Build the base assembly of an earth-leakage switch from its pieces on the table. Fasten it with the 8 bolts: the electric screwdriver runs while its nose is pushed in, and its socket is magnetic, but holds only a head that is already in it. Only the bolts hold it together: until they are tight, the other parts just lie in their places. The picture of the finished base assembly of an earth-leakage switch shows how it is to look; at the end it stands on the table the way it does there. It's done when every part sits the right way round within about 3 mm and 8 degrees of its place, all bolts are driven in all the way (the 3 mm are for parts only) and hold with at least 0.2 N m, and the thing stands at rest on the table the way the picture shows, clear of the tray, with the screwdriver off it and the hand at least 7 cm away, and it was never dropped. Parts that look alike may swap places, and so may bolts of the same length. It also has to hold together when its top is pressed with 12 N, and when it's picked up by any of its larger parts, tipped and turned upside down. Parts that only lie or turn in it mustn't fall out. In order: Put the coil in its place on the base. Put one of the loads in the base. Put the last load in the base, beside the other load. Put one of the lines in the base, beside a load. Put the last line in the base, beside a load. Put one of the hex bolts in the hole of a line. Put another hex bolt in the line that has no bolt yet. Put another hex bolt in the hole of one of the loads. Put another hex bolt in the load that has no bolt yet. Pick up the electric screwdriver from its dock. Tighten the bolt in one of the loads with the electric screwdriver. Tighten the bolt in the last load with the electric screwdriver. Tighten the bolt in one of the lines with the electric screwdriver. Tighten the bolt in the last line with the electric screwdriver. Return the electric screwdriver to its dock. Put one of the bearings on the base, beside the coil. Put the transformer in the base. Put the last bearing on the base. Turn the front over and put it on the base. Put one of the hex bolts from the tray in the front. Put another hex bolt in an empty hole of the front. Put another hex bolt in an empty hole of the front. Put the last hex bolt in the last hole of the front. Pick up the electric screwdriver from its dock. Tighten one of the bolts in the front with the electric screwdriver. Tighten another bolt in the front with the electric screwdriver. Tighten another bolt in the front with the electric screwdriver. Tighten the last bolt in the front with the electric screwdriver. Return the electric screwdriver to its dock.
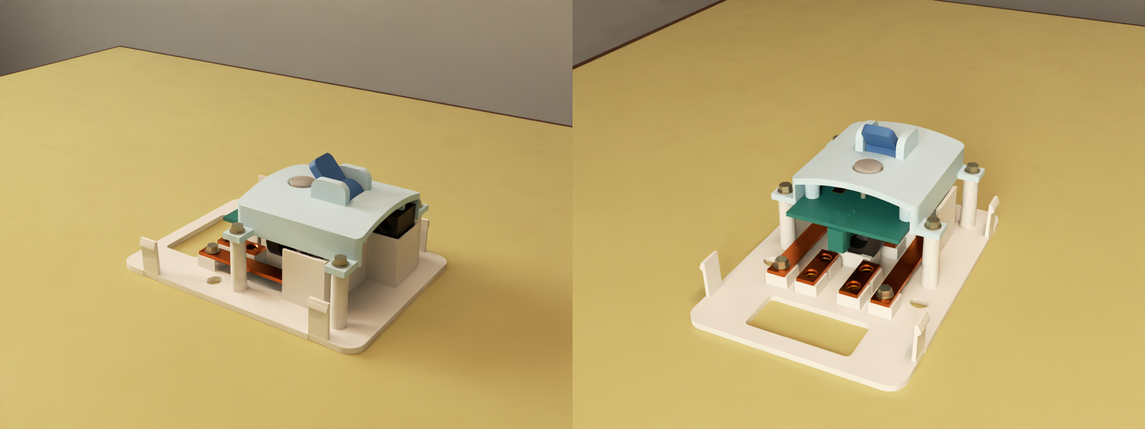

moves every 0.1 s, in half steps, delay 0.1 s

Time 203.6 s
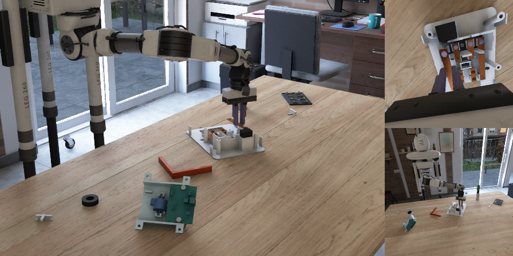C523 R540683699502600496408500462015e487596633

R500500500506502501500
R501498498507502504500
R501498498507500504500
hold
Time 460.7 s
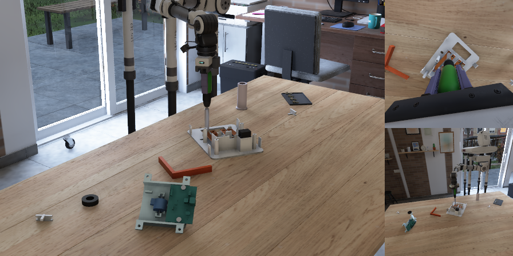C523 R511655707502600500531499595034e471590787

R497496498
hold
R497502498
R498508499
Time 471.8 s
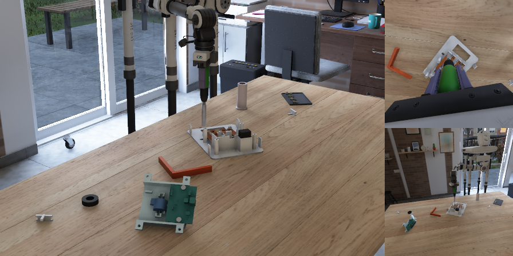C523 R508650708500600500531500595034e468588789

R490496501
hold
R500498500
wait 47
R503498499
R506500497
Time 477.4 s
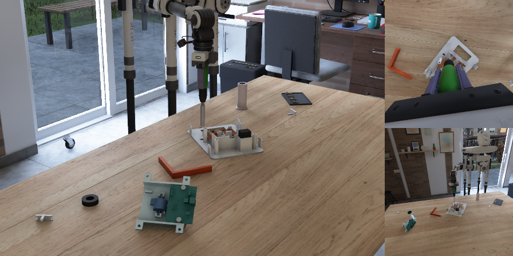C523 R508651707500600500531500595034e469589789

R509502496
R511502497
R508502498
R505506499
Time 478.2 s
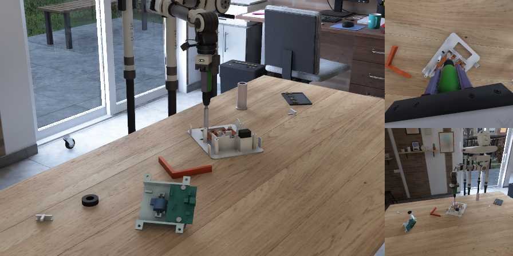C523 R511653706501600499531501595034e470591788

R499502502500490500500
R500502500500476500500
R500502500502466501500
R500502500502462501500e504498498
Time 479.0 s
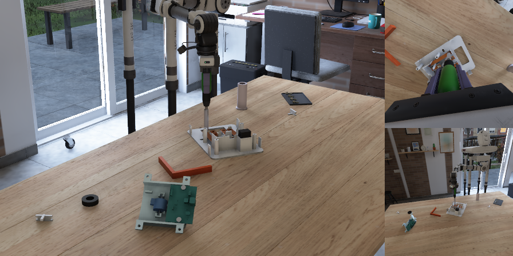C523 R511654706501600500492500600034e470592787

R501500498500464500500
R501498498498462499500e499498502
R500500500498462499500
R501500498498464499500
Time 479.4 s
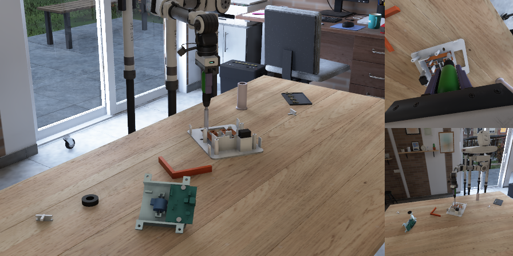C523 R511654706501600500464500593034e471592787

R501498498498464499500
R501500498498464499500
R501500498498464499500e499498502
R501500498498464499500
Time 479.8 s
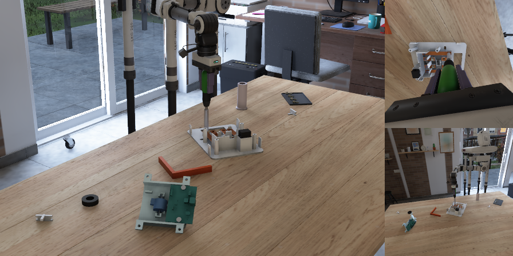C523 R511654706501600501443500582034e471593787

R501500498498482499500
R501500498497512501500
R500500500497532501500
R500500500498536499500
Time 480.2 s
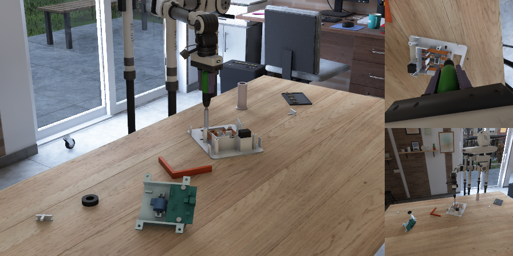C523 R511654706500600501437500578034e471593787

R500500500498538499500
R500500500498538499500e496494502
R500500500498536499500
R499500502498536499500
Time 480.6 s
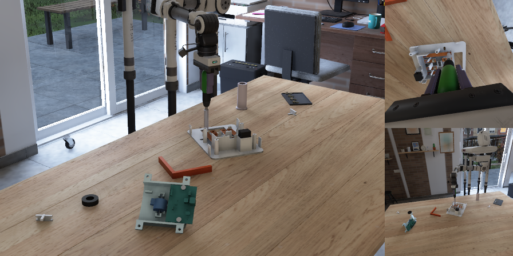C523 R511654706501600500461500592034e470592787

R500500500498538499500
R500498500498538499500e499494502
R499498502500536500500
R499498502500536500500
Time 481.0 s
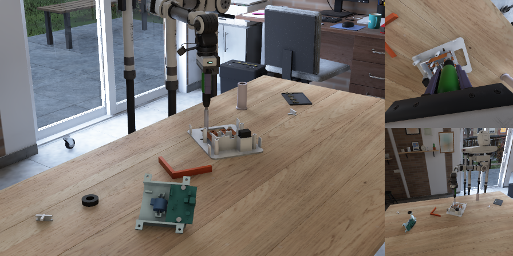C523 R511655706501600499488501599034e470592788

R499500502500536500500
R499500502500536500500
R499500502500538500500e500492500
R500500500500538500500
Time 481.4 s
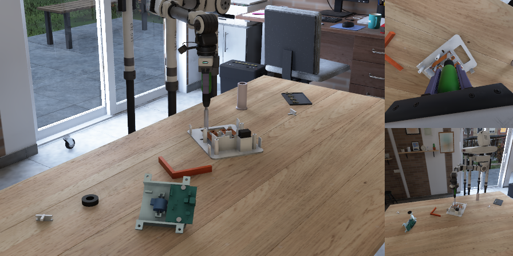C523 R511655707501600499512501599034e470592788

R500500500500526500500
R500500500500512500500
R499502502
R499506502
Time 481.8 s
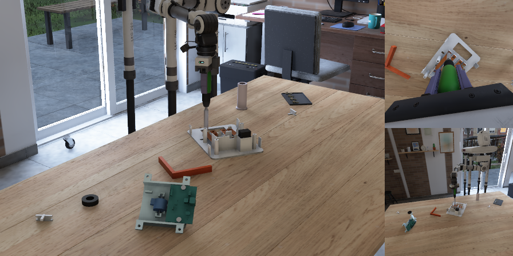C523 R511655707501600499532501595034e470591788

hold
R500506500
hold
R500506500
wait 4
R500506500
R500510500
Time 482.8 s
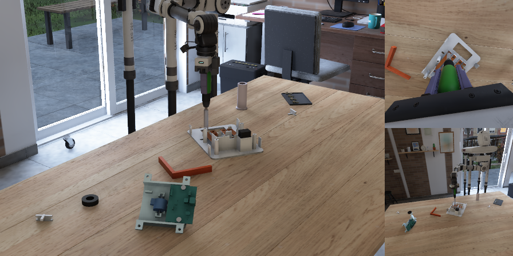C523 R511655707501600499532501595034e469591788

R500512500
hold
hold
R499510497
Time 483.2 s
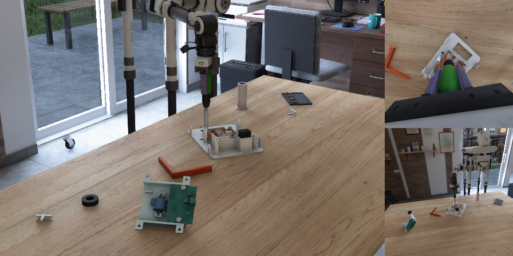C523 R511656707501600499532501595034e470592788

hold
hold
hold
R500510500
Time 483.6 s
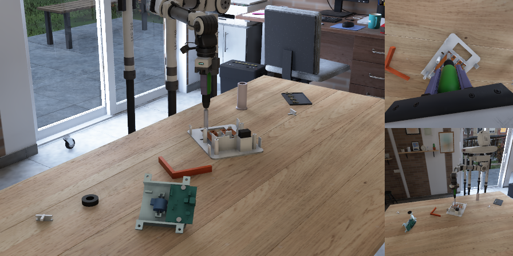C523 R511656707501600500532500595034e470592788

hold
R499510497
R499510497
R501510498
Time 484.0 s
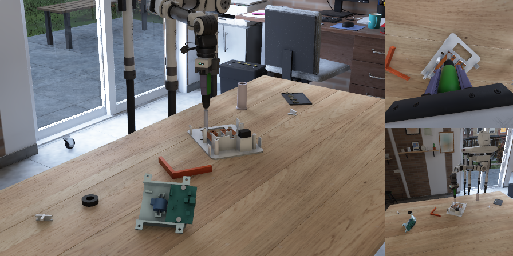C523 R511656707501600500532500595034e470592788

hold
hold
R501510498
hold
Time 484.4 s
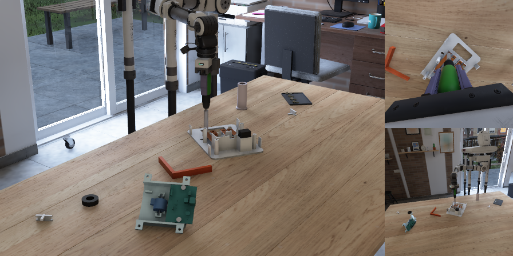C523 R511656707501600499532500595034e470592788

hold
hold
R500510500
hold
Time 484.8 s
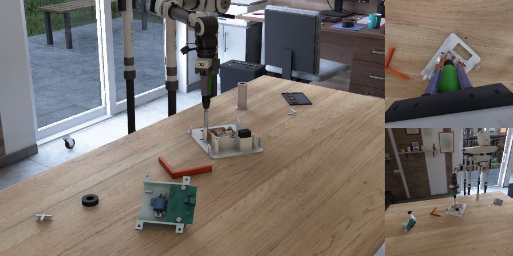C523 R511657707500600499532500595034e470592788

hold
R499510497
hold
hold
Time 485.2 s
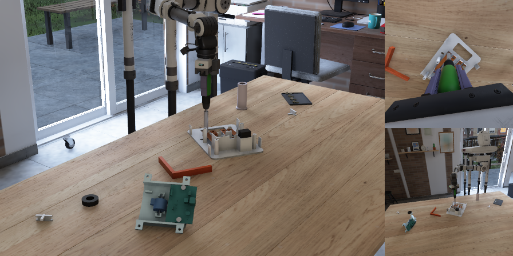C523 R511657707501600499532500595034e470592788

hold
R501510498
hold
hold
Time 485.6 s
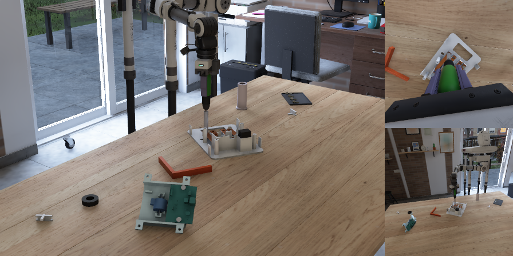C523 R511657707501600499532500595034e470593788

hold
R501510498
hold
hold
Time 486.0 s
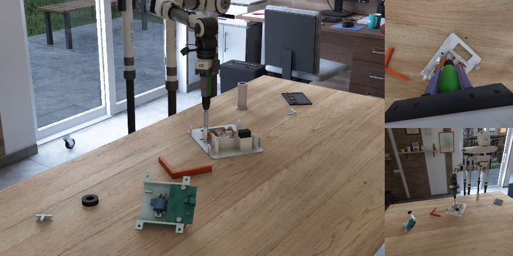C523 R511658707501600499531500595034e470593787

hold
hold
R501510498
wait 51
R500502500
R498492499
R501484498
R501478498
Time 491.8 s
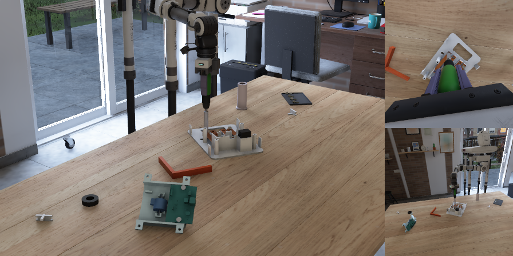C523 R511656707501600499532500595034e470592788

R503466499
R507466504e501476503
R523476513
R541486521
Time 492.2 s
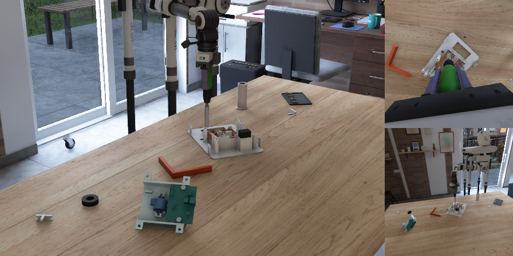C523 R512651707501600499531501595034e470589788

R557490530
R564488532
R558490528e511488493
R543494522
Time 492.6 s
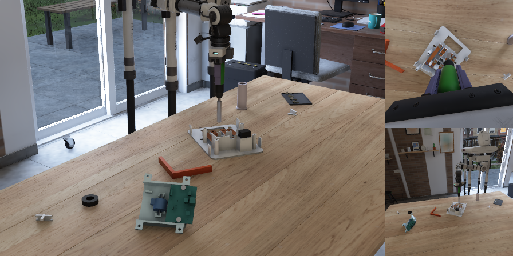C523 R525648714501600499531501595034e471587787

R524502514
R512510507
R505508503502500501500
hold
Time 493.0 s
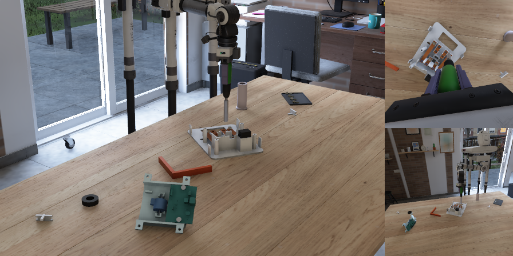C523 R529650716500600499531501595034e472587787

hold
hold
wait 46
R500500496
R499502486
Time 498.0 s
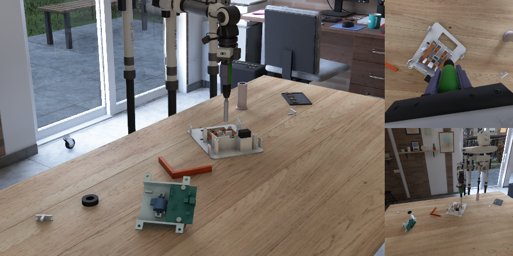C523 R529650716500600500531500595034e472587786

R500504479
R501508478
R501514482
R501518491
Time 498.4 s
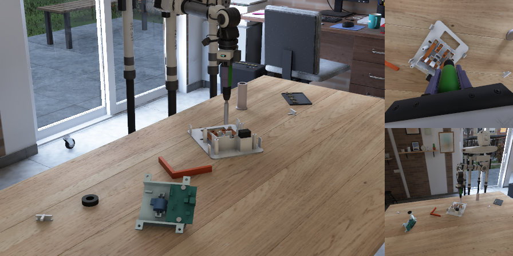C523 R529652712500600500531500595034e475589784

R500514500
R502508504
R504504505
R504500505
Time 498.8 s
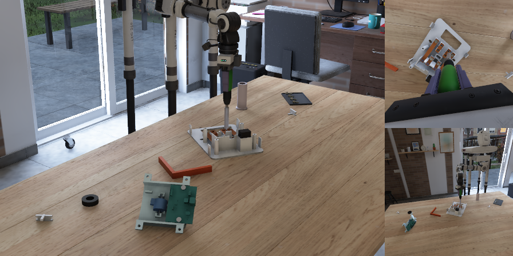C523 R529655711500600499531500595034e475590784

R506498506
R506498506e500492500
R505498503
R503498502
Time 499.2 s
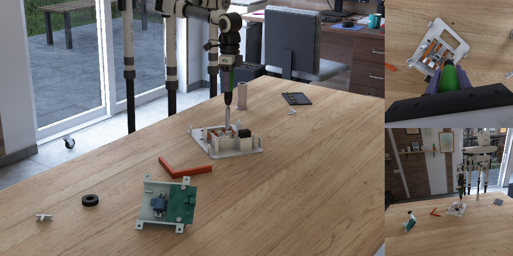C523 R531655712500600499531501595034e475590784

R502496501501500498500
R500488500
R497484498
R497482498
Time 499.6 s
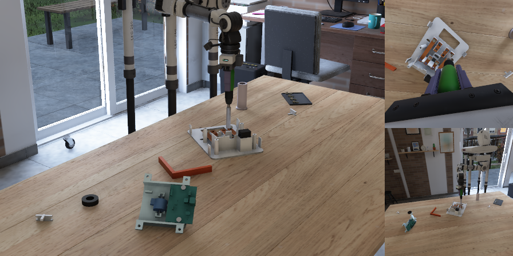C523 R531654712501600500531500595034e475589784

R495482501
R494484510
R493488517
R495490518
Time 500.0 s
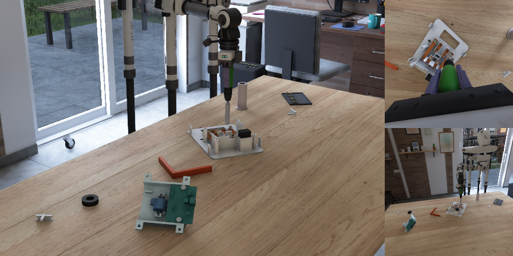C523 R530651713501600500531500595034e474588785

R497494514
hold
hold
hold
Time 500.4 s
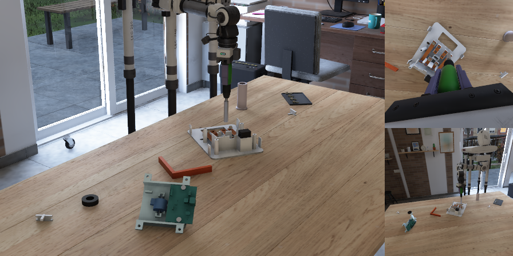C523 R529650716501600500531500595034e472587787

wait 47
R503498499
R505500499
R508500498
R509502496
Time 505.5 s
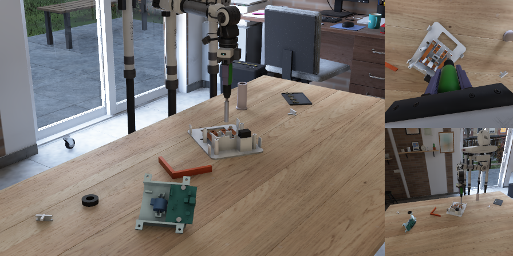C523 R530650716501600500531500595034e473588786

R509502496
R509502496
R509500496
R508502498
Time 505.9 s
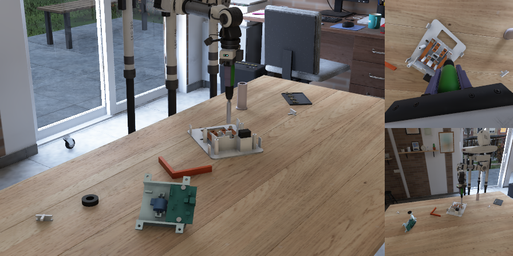C523 R532651715501600500531500595034e474588785

R507504500e505496499
R505506499
R503506499
R500508500
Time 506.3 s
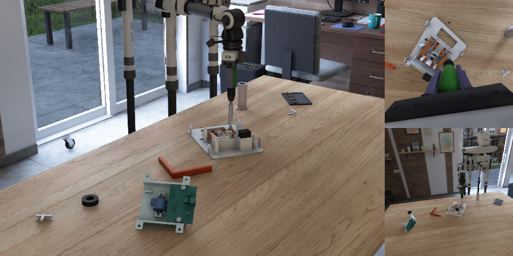C523 R533652714500600500531500595034e475588784

R500508500
R500504500
R500502500500490500500
R500502500500474500500
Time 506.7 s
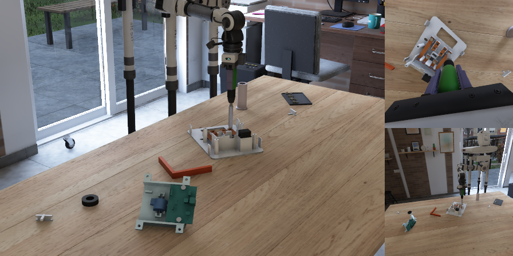C523 R533654714500600500531500595034e476589784

R500502500500466500500
R500502500501464498500
R500502500501462498500e500502500
R502502501501462498500
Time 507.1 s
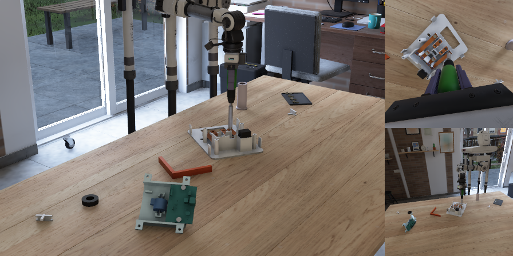C523 R533654714500600499509501600034e475590784

R502502501500464500500
R502502501503464499500
R500502500503464499500
R500502500501462498500e500502500
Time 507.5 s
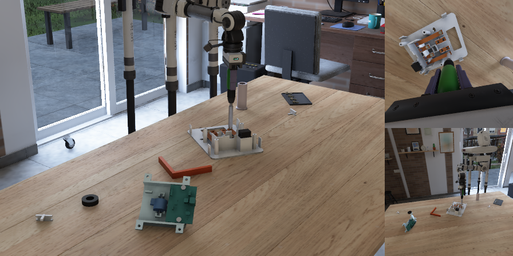C523 R533654714500600499478501598034e475591784

R499502502501462498500
R502502501501464498500
R502502501502464501500
R500502500502464501500
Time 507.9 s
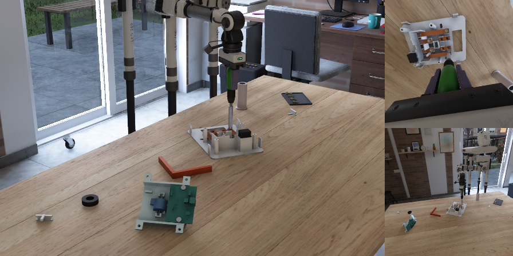C523 R533654714501600499452501588034e475592784

R500502500503464499500e501502498
R500502500503464499500
R500502500503482499500
R499502502500512500500
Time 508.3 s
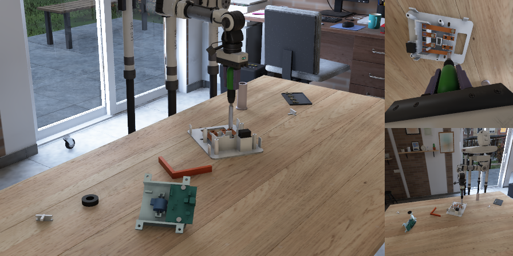C523 R533654714501600500432501574034e475592784

R501502503500532500500
R502502501503538499500e503496499
R500502500503538499500
R502502501503538499500
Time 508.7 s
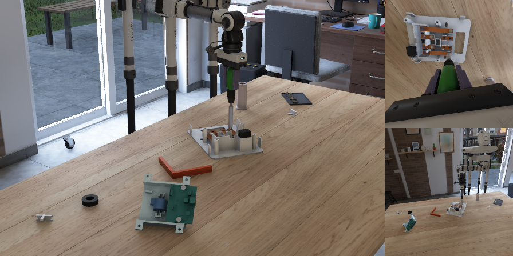C523 R533654714501600499448501585034e475591784

R501502503501540498500
R501504503501540498500
R501504503503540499500e503496499
R502504501503538499500
